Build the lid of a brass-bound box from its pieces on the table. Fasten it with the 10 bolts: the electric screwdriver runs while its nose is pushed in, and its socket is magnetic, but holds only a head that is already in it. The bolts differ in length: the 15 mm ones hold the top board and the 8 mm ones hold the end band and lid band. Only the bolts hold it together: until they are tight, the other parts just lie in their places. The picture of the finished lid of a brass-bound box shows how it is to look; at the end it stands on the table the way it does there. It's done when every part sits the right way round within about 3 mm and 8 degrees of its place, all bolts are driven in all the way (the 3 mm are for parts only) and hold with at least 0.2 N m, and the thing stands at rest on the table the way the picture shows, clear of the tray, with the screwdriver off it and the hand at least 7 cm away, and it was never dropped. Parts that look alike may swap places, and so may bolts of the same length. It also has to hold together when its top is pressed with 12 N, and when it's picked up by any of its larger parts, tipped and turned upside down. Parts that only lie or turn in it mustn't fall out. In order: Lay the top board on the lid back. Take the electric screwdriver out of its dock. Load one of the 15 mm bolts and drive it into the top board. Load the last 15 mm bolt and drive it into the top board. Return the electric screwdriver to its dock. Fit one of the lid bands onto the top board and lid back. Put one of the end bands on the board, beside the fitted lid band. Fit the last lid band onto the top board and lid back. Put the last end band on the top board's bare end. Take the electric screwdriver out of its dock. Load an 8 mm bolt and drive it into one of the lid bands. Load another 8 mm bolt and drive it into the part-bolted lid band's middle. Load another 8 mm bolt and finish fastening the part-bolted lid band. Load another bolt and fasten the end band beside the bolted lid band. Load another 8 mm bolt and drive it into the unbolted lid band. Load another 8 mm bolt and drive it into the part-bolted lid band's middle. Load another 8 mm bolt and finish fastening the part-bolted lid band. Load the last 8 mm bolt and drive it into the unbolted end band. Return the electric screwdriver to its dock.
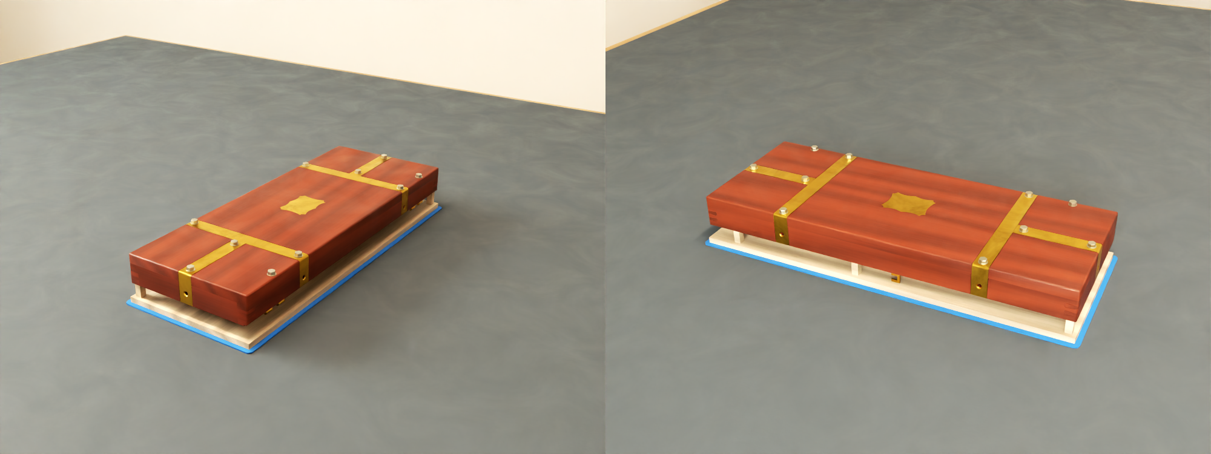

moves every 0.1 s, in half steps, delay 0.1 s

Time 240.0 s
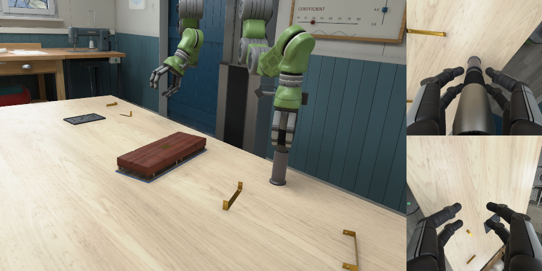C519 R462563588451581467432441456045t518469647i518530647m482530647r482469647e486540680 L561570464500600499533500594036t518526647i518474647m482475647r482526647e555526539

Lt500497499i500506498m500507498r500494498
Lt500493498i500511497m500511497r500489497
Li500509497r500491497
Lt500494499i500509498m500509498r500491498
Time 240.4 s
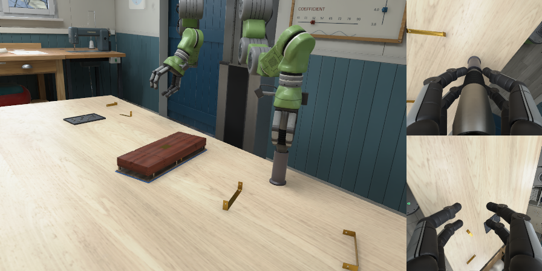C519 R462563588451581467432441456045t518469647i518530647m482530647r482469647e486540680 L561570464500600499533500594022t518521645i518482645m482482645r482518645e555526539

Lt500496499m500508497
Lt500495499i500507498m500509497r500492498
Lt500496499
Lm500508498
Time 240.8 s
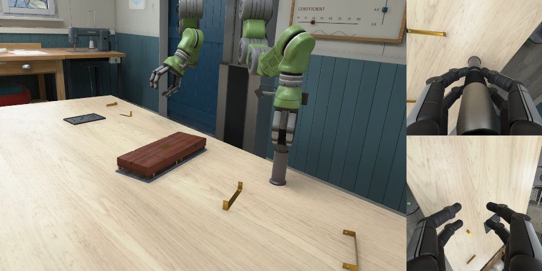C519 R462563588451581467432441456045t518469647i518530647m482530647r482469647e486540680 L561570464500600499533500594017t519518645i518485645m482485645r482517645e555526539

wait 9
Lt500493497i500512496m500513495r500487495
Lt500491497i500514495m500516494r500485494
Lr500484494
hold
Lm500515494
hold
hold
hold
Lt499487494i500521490m500522489r500478490
Lt499484492i500524487m500526486r500474487
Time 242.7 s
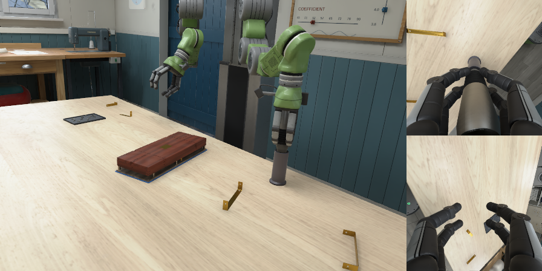C519 R462563588451581467432441456045t518469647i518530647m482530647r482469647e486540680 L561570464500600499533501594015t519516645i518486644m482486645r482516645e555526539

Lt499483492i500525487m500527486r500474487
Li500524488m500526487r500474487
hold
hold
hold
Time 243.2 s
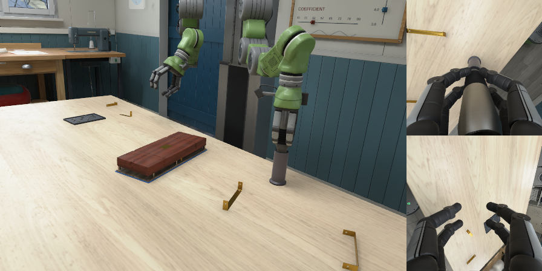C519 R462563588451581467432441456045t518469647i518530647m482530647r482469647e486540680 L561571464500600499533501594013t519516644i518487644m482487644r482515645e555526539

hold
Rt500499500i500502500m500502500r500499500
Rt500490502i500510502m500510502r500490502
Rt500477503i500525503m500525503r500475503
Rt500465501i500533501m500533501r500467501
Rt500469498i500534498m500534498r500467498
Rr500478497
